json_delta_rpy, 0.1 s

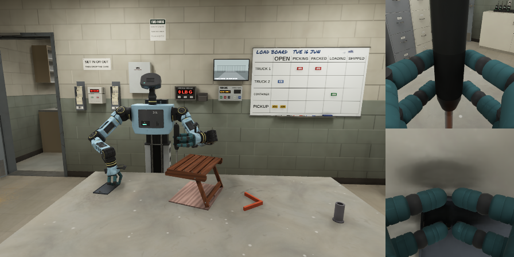R 485 -143 3, 0 18 -98, 100 0 0, 3, tips 19 -10 109, 19 10 109, -19 10 109, -19 -10 109. L 673 273 348, 57 -82 0, -82 -57 0, 21, tips 19 19 130, 19 -19 130, -19 -19 130, -19 19 130. Base. Camera 1825 425 625, -98 -6 -18, -6 100 0

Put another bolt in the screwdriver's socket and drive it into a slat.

{"right": {"position": {"x": -0.5, "y": -1.7, "z": 4.7}}, "left": {"grip": 0.06}}
